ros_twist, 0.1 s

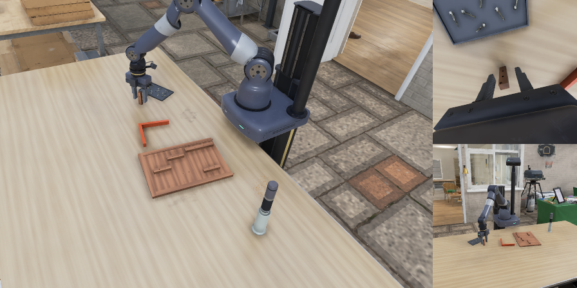R 441 -345 797, 3 5 -100, -51 86 3, 46. Base. Camera 844 817 1641, -44 -59 -68, -84 54 8

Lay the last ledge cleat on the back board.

twist: {linear: {x: 0.014, y: 0.018, z: 0.002}, angular: {x: -0.71, y: 1.28, z: 0.05}}
gripper: {position: 0.046}
cmd_vel: {linear: {x: 0.000, y: 0.000}, angular: {z: 0.00}}
